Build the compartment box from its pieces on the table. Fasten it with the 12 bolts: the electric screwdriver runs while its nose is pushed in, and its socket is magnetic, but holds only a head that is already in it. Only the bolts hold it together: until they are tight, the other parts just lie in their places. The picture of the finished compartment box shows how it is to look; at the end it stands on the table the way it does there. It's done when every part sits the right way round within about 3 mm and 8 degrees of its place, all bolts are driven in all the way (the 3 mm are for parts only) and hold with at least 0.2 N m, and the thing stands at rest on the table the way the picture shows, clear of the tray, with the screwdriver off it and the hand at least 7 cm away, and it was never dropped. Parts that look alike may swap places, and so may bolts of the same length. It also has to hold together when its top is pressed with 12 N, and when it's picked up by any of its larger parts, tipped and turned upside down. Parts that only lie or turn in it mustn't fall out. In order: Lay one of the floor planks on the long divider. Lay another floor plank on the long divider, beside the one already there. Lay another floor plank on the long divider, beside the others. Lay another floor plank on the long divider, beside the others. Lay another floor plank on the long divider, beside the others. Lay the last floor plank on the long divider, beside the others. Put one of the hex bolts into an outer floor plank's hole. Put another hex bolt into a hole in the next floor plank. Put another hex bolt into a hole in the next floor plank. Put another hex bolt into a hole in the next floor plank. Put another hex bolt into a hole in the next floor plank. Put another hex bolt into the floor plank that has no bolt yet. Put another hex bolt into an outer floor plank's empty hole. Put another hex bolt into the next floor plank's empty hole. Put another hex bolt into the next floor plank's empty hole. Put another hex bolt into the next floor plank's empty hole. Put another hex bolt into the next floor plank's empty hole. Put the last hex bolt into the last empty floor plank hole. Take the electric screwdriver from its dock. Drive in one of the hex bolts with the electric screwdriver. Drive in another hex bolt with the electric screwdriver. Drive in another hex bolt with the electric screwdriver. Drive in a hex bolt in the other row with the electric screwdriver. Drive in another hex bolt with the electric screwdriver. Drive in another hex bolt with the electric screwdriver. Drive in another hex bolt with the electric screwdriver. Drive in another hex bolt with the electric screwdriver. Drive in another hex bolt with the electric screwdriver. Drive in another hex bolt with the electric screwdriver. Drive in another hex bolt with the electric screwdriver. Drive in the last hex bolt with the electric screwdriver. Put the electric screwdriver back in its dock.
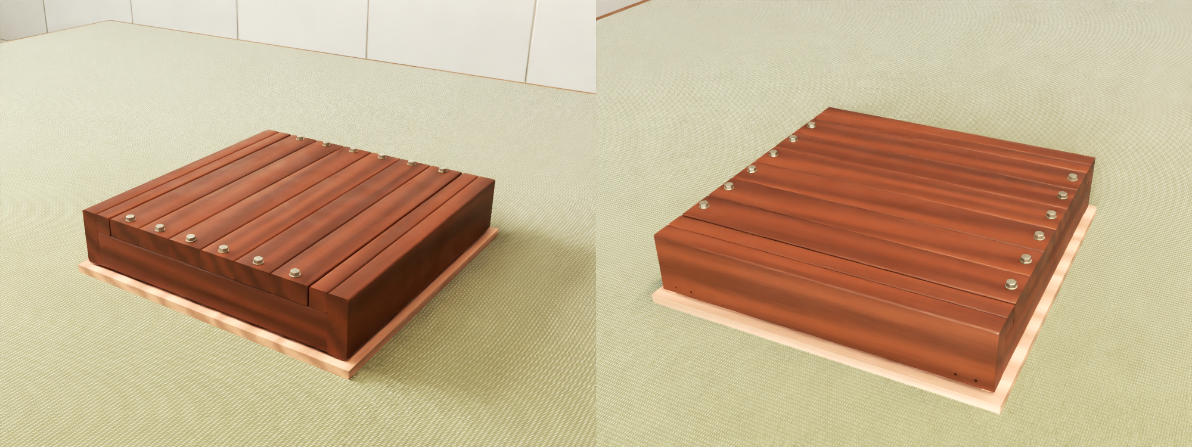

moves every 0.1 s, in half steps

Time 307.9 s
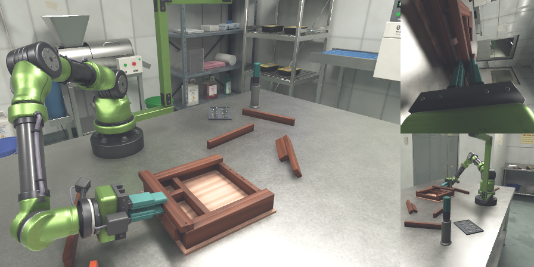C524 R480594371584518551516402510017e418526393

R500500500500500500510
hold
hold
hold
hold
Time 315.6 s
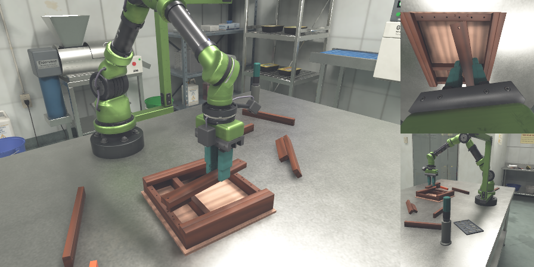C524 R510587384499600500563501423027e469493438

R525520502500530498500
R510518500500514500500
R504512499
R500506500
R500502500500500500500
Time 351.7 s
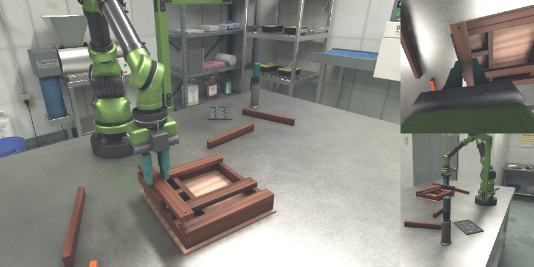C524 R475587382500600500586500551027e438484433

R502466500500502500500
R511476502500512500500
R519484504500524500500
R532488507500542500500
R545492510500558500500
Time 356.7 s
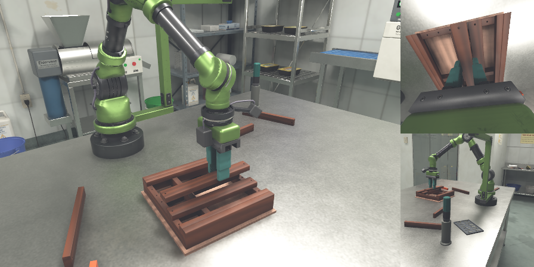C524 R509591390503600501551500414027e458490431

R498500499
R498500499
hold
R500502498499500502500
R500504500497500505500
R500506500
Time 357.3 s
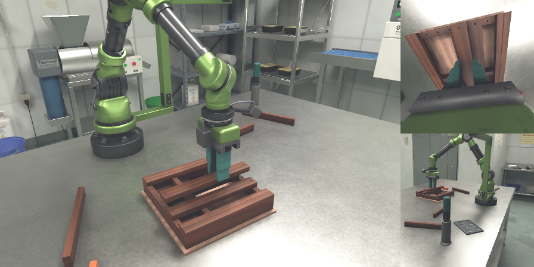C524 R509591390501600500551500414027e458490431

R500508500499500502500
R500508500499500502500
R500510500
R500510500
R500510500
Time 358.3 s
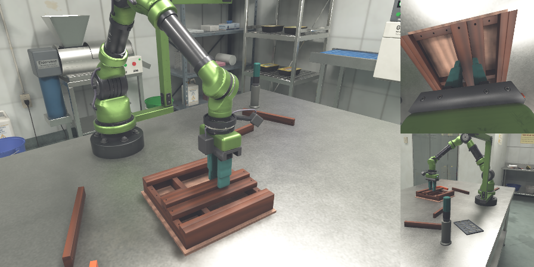C524 R510595390500600499552500414027e461492430

R500506500
R500504500
hold
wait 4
R500500500500500500514
R500500500500500500508
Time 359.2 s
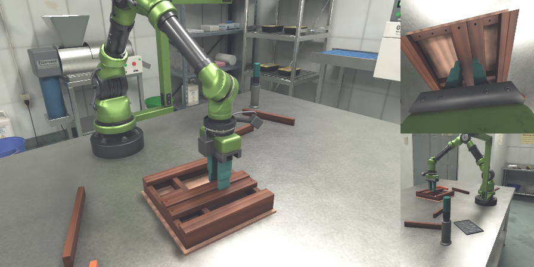C524 R510596390500600500552500414027e461493430

hold
hold
hold
R500496500
R500492500500500500503
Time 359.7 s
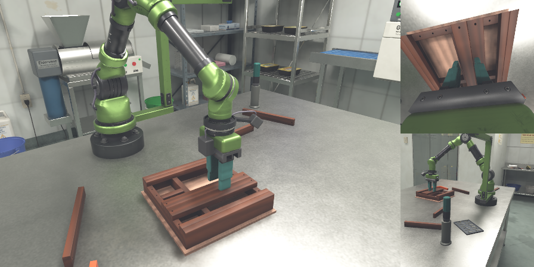C524 R510596390500600500552500414035e461492430

R500486500
R500480500500500500505
R500476500
R500476500
R500480500
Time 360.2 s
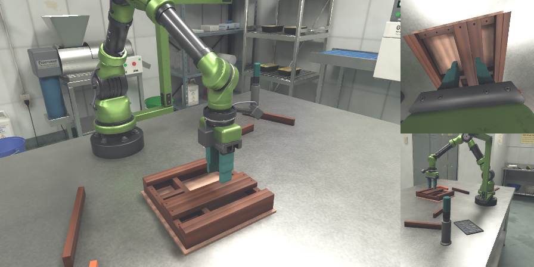C524 R510590390500600499551499414040e459491432

R500486500
R500492500
hold
hold
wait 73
R502500508
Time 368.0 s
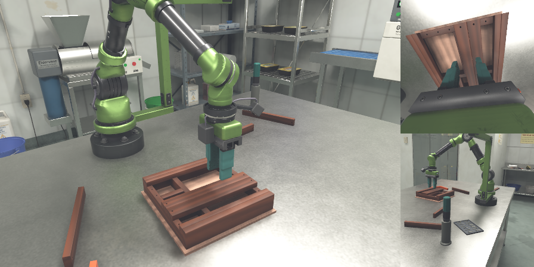C524 R510589390500600499551500414040e459490432

R506500519500498500482
R513502536
R519504555500498500500
R525506572500496500500
R530506583500494500500
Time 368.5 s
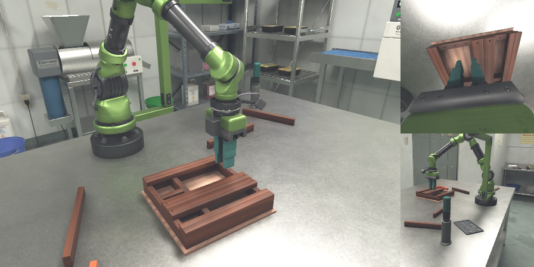C524 R515590404500600499554499416022e460488437

R529506590
R528508594500496500500e506494525
R526508595502494500500
R526506595502494500500
R527506596500494500500
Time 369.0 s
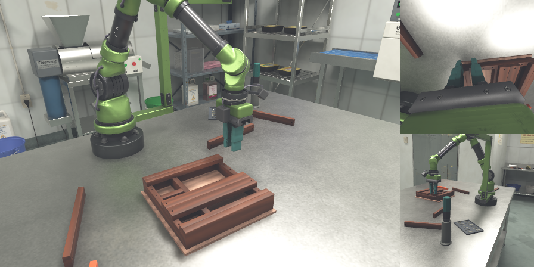C524 R522592429500600500558500418022e462487444

R525506597500494500500
R522508595
R520506596502496500500
R520506596500494500500
R518504596500494500500
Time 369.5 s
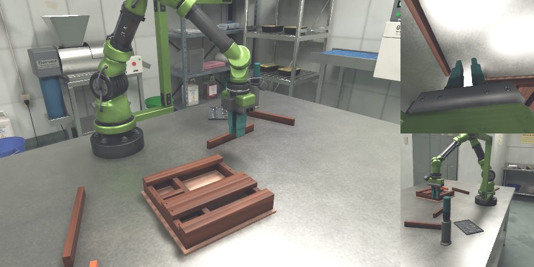C524 R528593454500600499562499421022e466487452

R518506594500494500500
R518506594
R515506589502496500500
R512504579502496500500
R508504562500496500500
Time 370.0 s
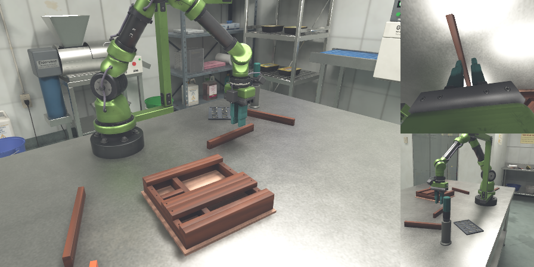C524 R532595477500600500565500424022e472489460

R506502542
R504502524
hold
hold
hold
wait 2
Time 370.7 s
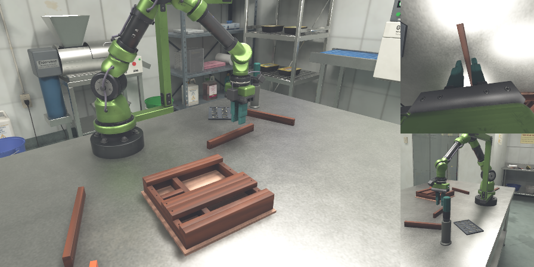C524 R532595482500600499565500424022e474490463

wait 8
R500504500
R498512500
R498522499
R498530500
R500532500
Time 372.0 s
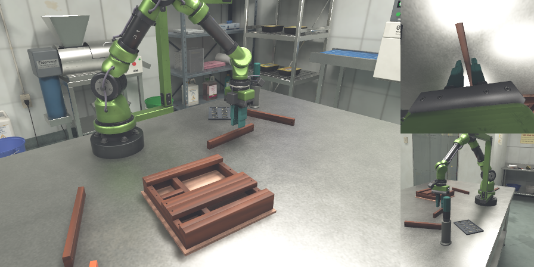C524 R532599482500600499565500424022e476492463

R500526500
R501518496
R504510493
R508506490
R510502489500500500505
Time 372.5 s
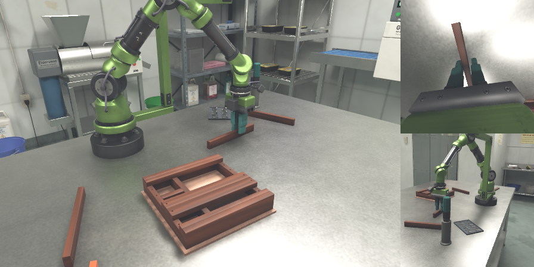C524 R533604481500600499565500424022e478494463

R510502489
R508502492500498500507
R505502495e506504488
R503502495500500500511
R503504495
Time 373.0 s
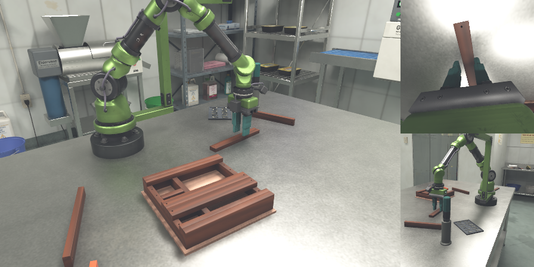C524 R534604478500600500566500425033e480495461

R503506497500500500505
hold
R501504498
hold
R502502500
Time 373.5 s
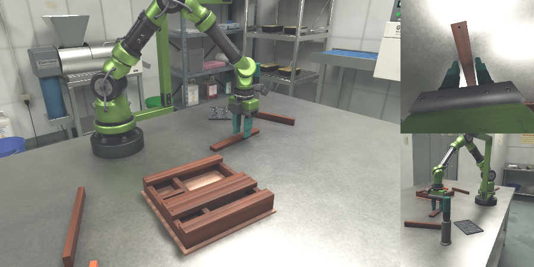C524 R535605478500600500566500425038e480496460

hold
hold
R500500500
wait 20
R500502500
R500504500500500500497
R500504500500500500507
hold
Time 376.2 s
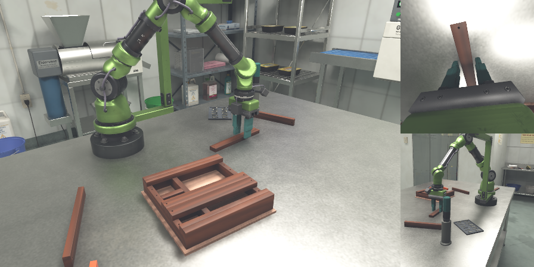C524 R535606478500600500566500425038e481496460

hold
R500502500500500500465
hold
hold
hold
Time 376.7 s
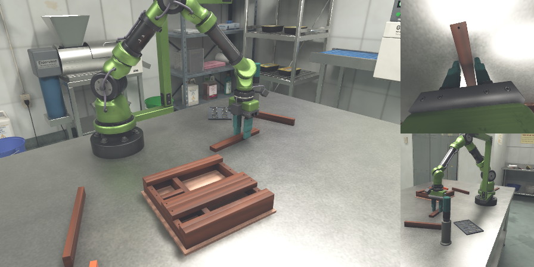C524 R535606478500600500566500425029e481496460

hold
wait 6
R500498500
R500492500
R500484500
R498474492
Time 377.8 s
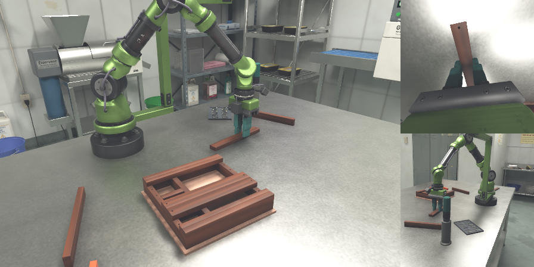C524 R535605478500600500566500425027e480495460

R494464483
R489458463500502500500
R485456446500504500500
R481458426500506500500
R476464413500506502500
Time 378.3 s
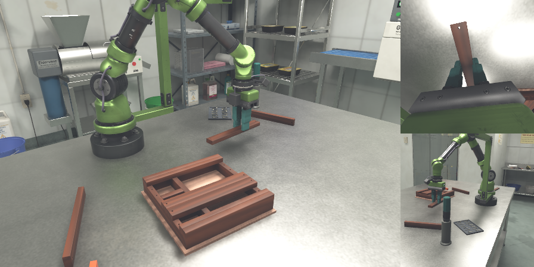C524 R532594466501600500564499423027e471489456

R471472404500506502500
R471476402500506500500
R471480404500506500500
R469484404498506500500
R465488403498506500500
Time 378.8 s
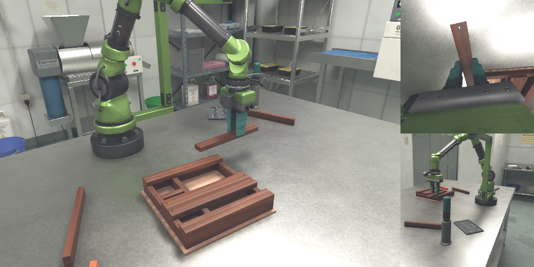C524 R525588441500600500559500420027e462485450

R465490403500506500500
R463492402500506502500
R463494404500506502500
R461498404500506500500
R462500406498506500500
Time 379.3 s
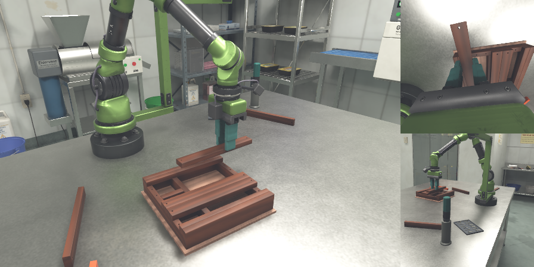C524 R515586415500600501555501416027e457485444

R463506412498504500500
R465514422500504500500e493510463
R472522441500504500500
R480524459
R491522479498502500500
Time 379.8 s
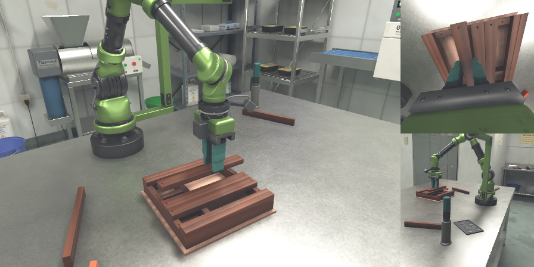C524 R506590397500600501552501415027e456488435

R496516493
hold
R500502500
hold
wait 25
R500504500
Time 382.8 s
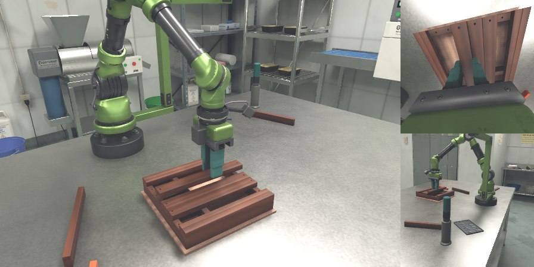C524 R506592396500600500552500414027e457488434

R499506502
R499510502
R499510502
R498510500
R500508500
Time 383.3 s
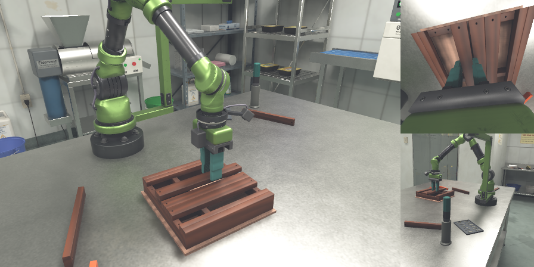C524 R506595397500600500552500414027e458489434

R501508498
R503506495
R503504495
R501504498
hold
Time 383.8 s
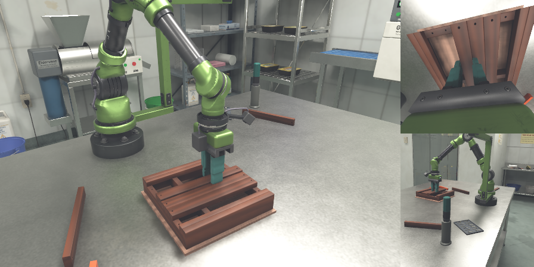C524 R506596396500600500552500414027e459490433

hold
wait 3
R500500500498500500514
R500500500498500500509
R500500500500500500500
hold
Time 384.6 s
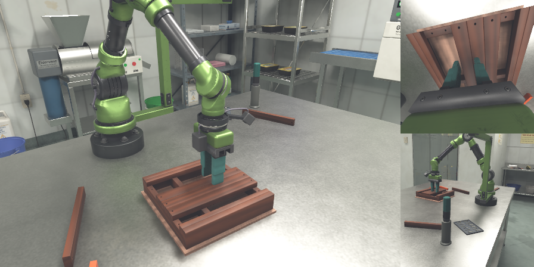C524 R506596396500600500552500414039e459490433

R500500500
R500494500
R500488500
R500482500
R502478500500500500505
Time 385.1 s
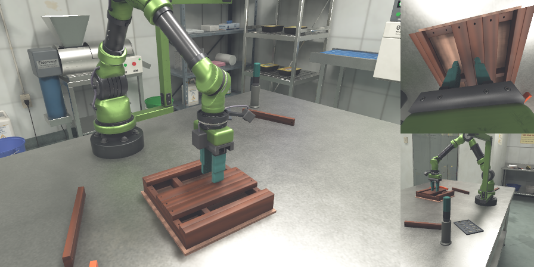C524 R506594396500600500552500414036e458489434

R502476500
R500478500
R500482500
R500488500
hold
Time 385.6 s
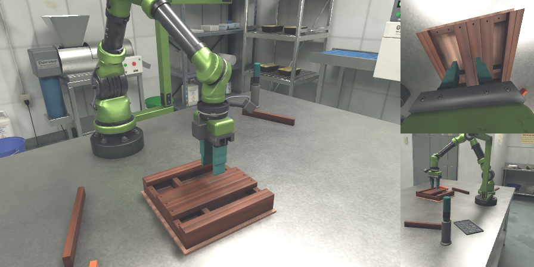C524 R506589396500600500552500414041e456487436

hold
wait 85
R498500499500498500503
R487502497500494500500
R471502492500486500482
R450504487500476500500
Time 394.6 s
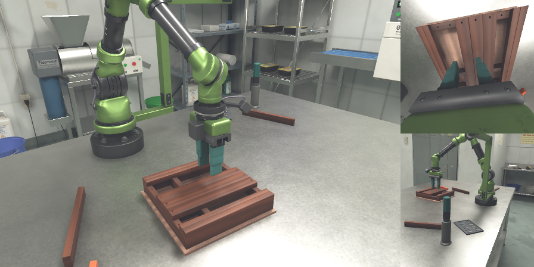C524 R503589395500600500556500417044e455487436

R430506483500466500500
R413506481500458500500
R405508479500454500500
R400508476500452500500
R400508476500452500500
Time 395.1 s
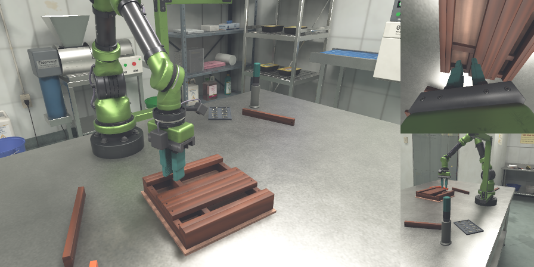C524 R481591390500600500583499444023e444483437

R400508476500450502500
R402508476500450502500
R402508476500450500500
R400508476500452500500
R399506474500452502500
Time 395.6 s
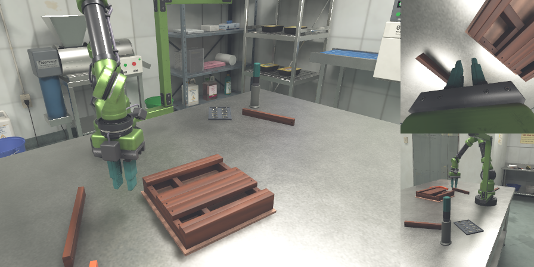C524 R454593383501600500599499485023e434482437

R400506476500452502500
R409506478500456500500
R424506483500462500500e465506490
R445506486500472502500
R465504492499482502500
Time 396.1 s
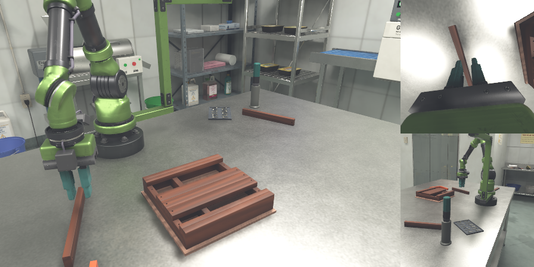C524 R433595378501600501598499521023e426484434

R483502496
R494500499500498500500
hold
hold
hold
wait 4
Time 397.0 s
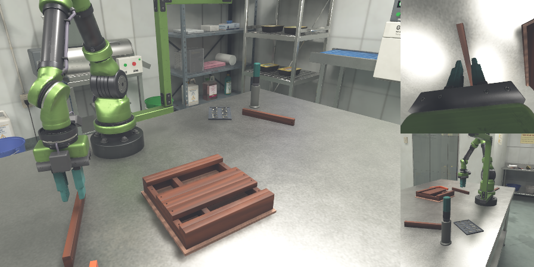C524 R431595378500600500597500525023e425484434

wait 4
R500502500
R500510500
R500520498
R500528498
R498530500
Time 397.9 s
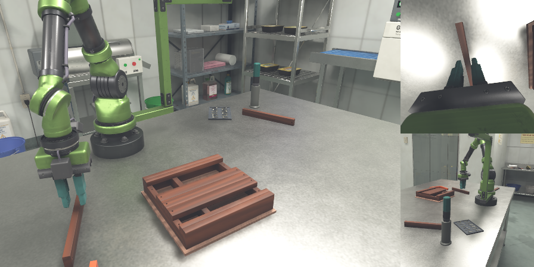C524 R430600377500600500597500525023e425485431

R498528500
R496520499
R493512497
R489506496
R487502497
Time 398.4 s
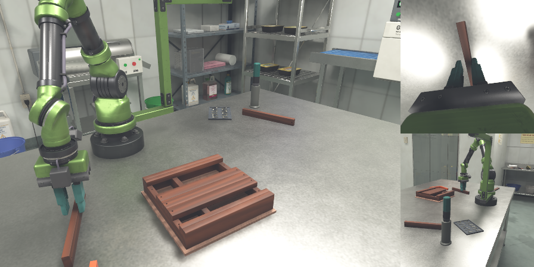C524 R429604377500600500597500525023e424487427

R487502497500500500504
R489502496
R491502498500500500506
R491504498
R494504499500500500505
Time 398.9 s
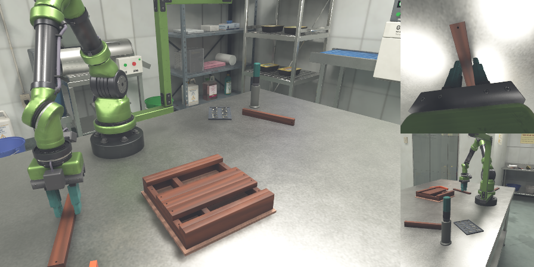C524 R426604376500600500597500525034e423487427

R496504499
R498504500500500500505
R498504499
R498504500
hold
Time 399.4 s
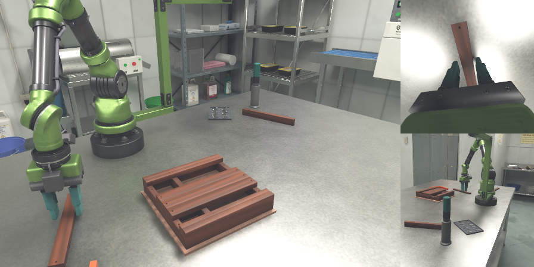C524 R425605376500600500597500525039e422488426

R500502500
hold
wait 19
R500502500
R500502500500500500497
R500502500500500500507
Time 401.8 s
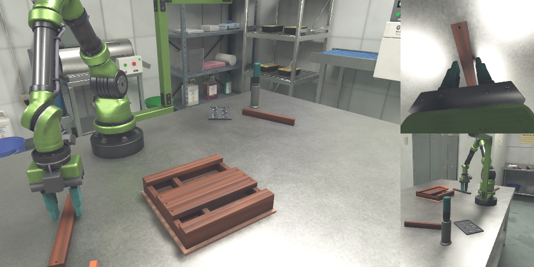C524 R425606376500600500597500525039e422488425

R502502500
hold
R500502500
R500502500500500500465
hold
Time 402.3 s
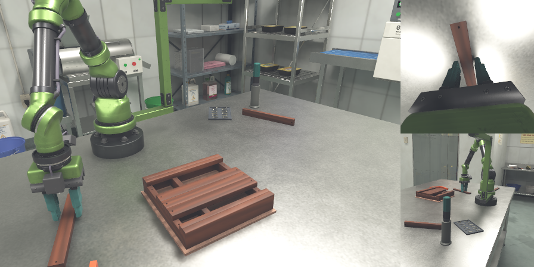C524 R426606376500600500597500525036e422488425

hold
hold
hold
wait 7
R500498500
R500490500
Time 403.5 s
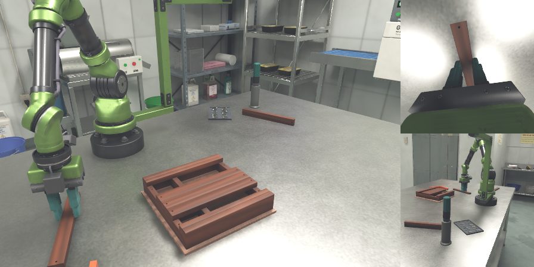C524 R426606376500600501597500525027e422488425

R502480501500498500500
R513466503500490500500
R526456506500478500500
R545454508500462500500
R565456514500446500500
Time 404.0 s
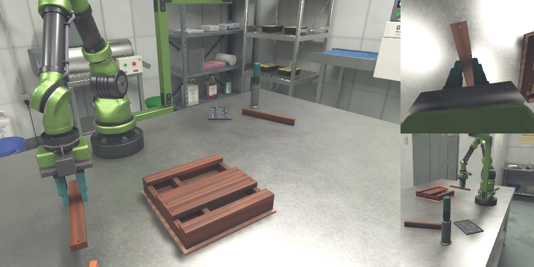C524 R433596378500600500589500545027e424485432

R582460518500432500500
R593464521500424500500
R598470522500420500500
R600476524500418500500
R601482526500418500500
